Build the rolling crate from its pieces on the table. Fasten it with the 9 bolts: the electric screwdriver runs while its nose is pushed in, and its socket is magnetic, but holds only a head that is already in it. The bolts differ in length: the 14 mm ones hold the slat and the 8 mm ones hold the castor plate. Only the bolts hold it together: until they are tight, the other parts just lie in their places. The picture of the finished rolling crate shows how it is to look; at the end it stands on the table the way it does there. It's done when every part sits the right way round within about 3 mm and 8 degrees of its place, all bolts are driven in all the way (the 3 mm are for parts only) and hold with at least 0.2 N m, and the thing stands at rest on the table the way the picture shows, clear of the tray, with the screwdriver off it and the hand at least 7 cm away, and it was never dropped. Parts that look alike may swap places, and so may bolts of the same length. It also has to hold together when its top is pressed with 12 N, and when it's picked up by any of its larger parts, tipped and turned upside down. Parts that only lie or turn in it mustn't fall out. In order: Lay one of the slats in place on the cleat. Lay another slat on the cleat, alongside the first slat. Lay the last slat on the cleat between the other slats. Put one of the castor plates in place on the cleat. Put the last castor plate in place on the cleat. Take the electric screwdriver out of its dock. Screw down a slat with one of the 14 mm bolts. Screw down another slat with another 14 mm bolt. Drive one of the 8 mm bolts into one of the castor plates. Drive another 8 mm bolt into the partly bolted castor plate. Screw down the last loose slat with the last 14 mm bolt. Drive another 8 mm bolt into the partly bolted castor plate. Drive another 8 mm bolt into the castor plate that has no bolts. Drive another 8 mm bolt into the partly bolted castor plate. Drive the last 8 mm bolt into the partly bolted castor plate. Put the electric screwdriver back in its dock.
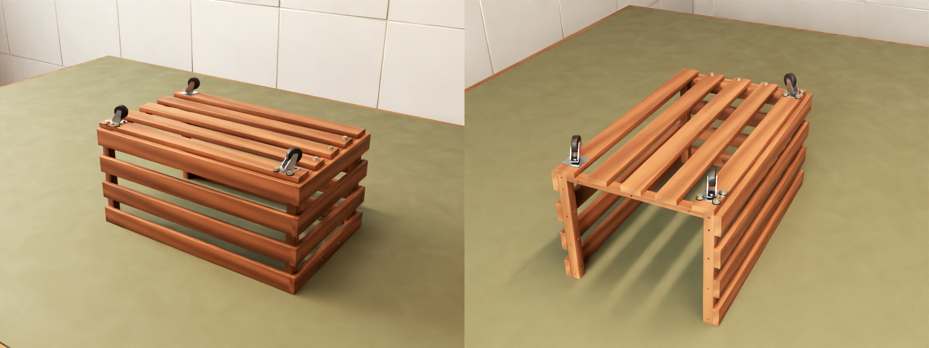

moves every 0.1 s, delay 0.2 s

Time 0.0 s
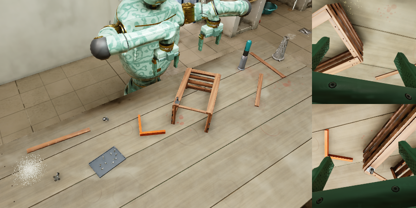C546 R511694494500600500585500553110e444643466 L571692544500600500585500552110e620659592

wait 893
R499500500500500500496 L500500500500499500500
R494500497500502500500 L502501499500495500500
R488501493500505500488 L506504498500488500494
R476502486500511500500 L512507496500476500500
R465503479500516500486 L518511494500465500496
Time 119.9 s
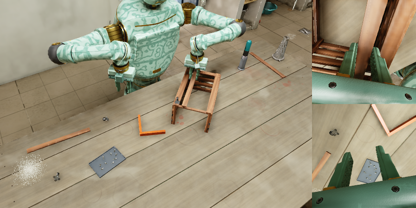C546 R462700463500600500597500477040e393659479 L551722512501600500405501532023e607671556

hold
L501501501
L501502501
L500502500
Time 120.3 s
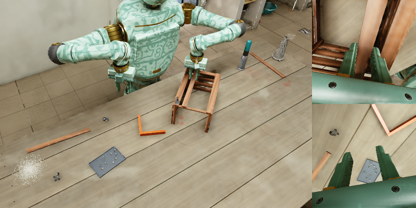C546 R462699463500600500597500477040e393660479 L551722512502600500405502531023e607671556

L500503500
hold
L501502501
hold
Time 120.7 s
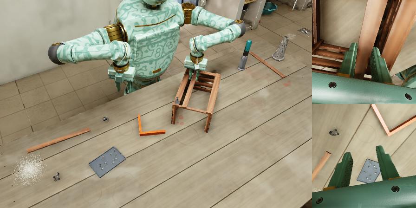C546 R462700463500600500597500477040e393660479 L551723512502600500405502531023e607672556

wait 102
L501502501501500500515
R498501498500503501500 L501502501501500500507
R495503494500509501500
R489507486500519500500
R482512477500529499500 L499499501
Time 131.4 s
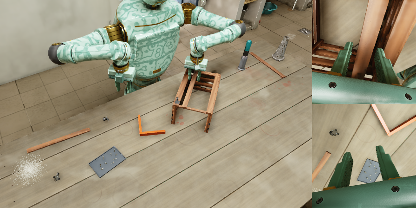C546 R462700463500600500597500476040e393660479 L551724513502600500405501531030e608672557

R477515469499538500500 L499495501
R475516465499543500500 L500489501
R474517464500545500500 L509483505500492500500
R473518463500546500500 L522479511499481500500
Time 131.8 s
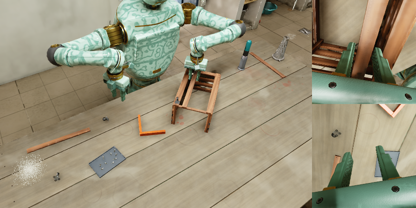C546 R455704453500600500580500440040e389663481 L551723513502600500405501531030e608672557

R473517464499547501500 L536483517499470500500
R472517467499547501500e498502502 L545492521500462500500
R471517469499546501500 L549497523500458500500e521507547
R469516470499546500500 L550497524500457500500
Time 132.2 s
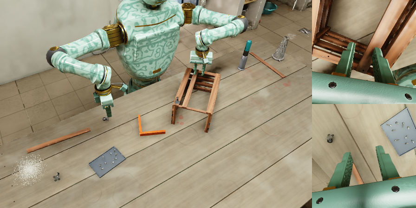C546 R444712438500600501525501403040e388667482 L560716517502600500400502507030e613669565

R467517472499547500500 L551498525500457500500
R467516475499546500500 L551498525500457500500
R466516479499546501500 L550498526500457500500
R464516482499547501500 L549497526500457500500
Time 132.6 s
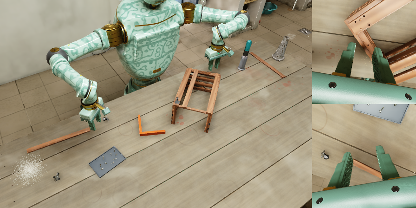C546 R430719425500600501459501409040e387669483 L580714526501600500415501448030e620671585

R462517484499547500500 L549499526500457500500
R460518488499546500503 L550501525500457500504
R459517492500546501500 L550503525501457500500
R457517496500547501496 L550504525501456500500
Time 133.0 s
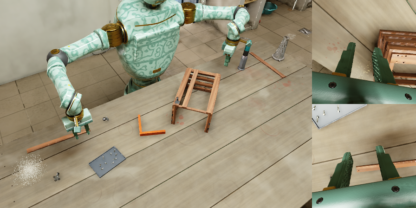C546 R415726417500600501410500456040e386671483 L601714537500600500462500408030e622673605

R457516499499546500500 L550506524500456500500
R455515501499546500500 L550507522500457499500
R455514501500545501500 L550509522500457499500
R456515501500544501500 L550510523500457500500
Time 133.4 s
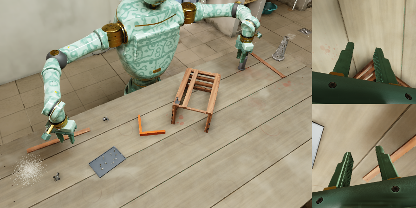C546 R397734415500600501402500522039e384673485 L622715547499600500525500403034e621674618

R460513501499539500500 L550512524500457500500
R465510502499532500500 L550514524500458499505
R475507502500524501500 L549516523500458499500
R485505501500515501500 L548518522500457500500
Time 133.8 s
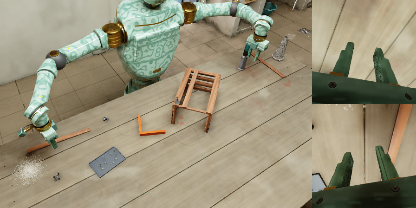C546 R379740416500600500434500576039e383674486 L643720556499600500577501437034e619674624

R493502500500508500500 L548518521500457500500
R497500500 L547517521501458499500
L542515519501463499500
L536512517500469499503
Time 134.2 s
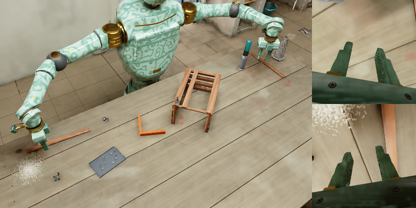C546 R371742417500600500456500590039e384675486 L664727565499600500600501494039e620677623

L527508513500477499500
L518505508500485499500
L509502503500492499496
hold
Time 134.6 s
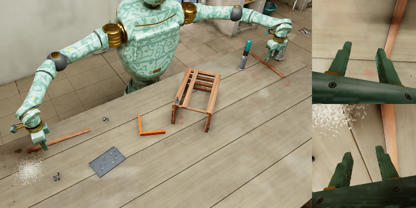C546 R371742416500600500456500590039e384675486 L679732573499600500592501540042e621679616

L501500500
hold
hold
hold
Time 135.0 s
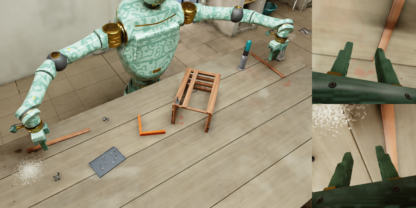C546 R371742416500600500456500590039e384675486 L682733573500600500589500546038e621679614

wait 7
B497503500
B490511500
B481520500
B475526500
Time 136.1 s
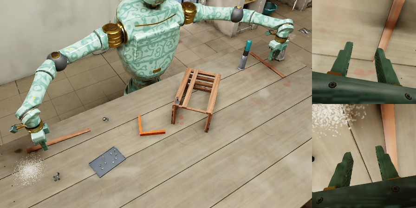C546 R371743417500600500456500590039e384675486 L682733574500600500589500546038e621679615

B473528501
B476526501
B482519500
hold
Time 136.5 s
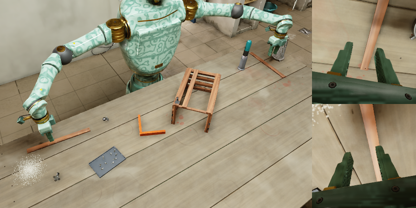C546 R375742430500600500456500590039e388675499 L685733588500600500589500546038e625679628

R499502499500500500500
hold
hold
hold
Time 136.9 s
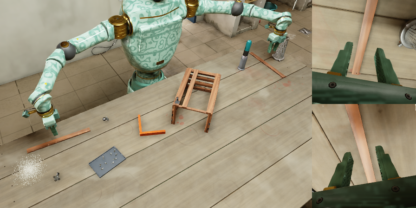C546 R376742437500600500456500590039e389675506 L687733594500600500589500546038e626679635

R500499500
hold
hold
hold
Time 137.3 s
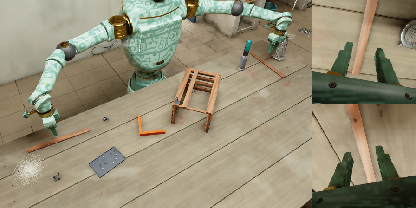C546 R377742437500600500456500590039e389675506 L687733594500600500589500546038e626679635

hold
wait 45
R500501500
R502506500
R503512499
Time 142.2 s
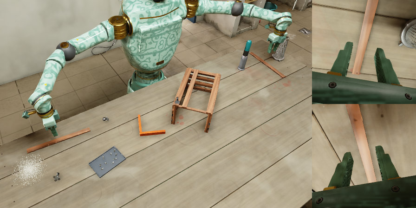C546 R377743436500600500456500590039e389675506 L687733594500600500589500546038e626679634

R503519499
R502523500499500501500
R502520500
R501513500
